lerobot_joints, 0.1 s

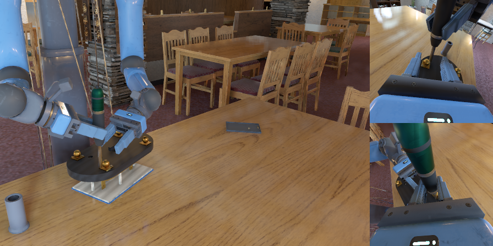R joints 12 13 91 63 -102 105, 526 -111 219, 9 87 -49, 99 -15 -8, 29. L joints -18 -2 93 63 -47 114, 503 -73 158, 45 -83 -32, -86 -50 8, 50. Torso joints 724. Base. Camera 1291 -403 573, -74 55 -38, 58 81 3
{"right_j1.pos": 11.9, "right_j2.pos": 13.4, "right_j3.pos": 91.1, "right_j4.pos": 62.9, "right_j5.pos": -102.1, "right_j6.pos": 105.1, "right_grip.pos": 31, "left_j1.pos": -18.0, "left_j2.pos": -2.4, "left_j3.pos": 92.5, "left_j4.pos": 63.4, "left_j5.pos": -46.6, "left_j6.pos": 113.6, "left_grip.pos": 53, "t1.pos": 724.4, "forward.pos": 0.0, "left.pos": 0.0, "turn_left.pos": 0.0}

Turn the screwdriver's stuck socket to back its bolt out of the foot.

{"right_j1.pos": 11.8, "right_j2.pos": 13.5, "right_j3.pos": 90.7, "right_j4.pos": 63.2, "right_j5.pos": -102.2, "right_j6.pos": 105.1, "right_grip.pos": 21, "left_j1.pos": -18.0, "left_j2.pos": -2.4, "left_j3.pos": 92.5, "left_j4.pos": 63.4, "left_j5.pos": -46.7, "left_j6.pos": 113.7, "left_grip.pos": 53, "t1.pos": 724.3, "forward.pos": 0.0, "left.pos": 0.1, "turn_left.pos": 0.0}
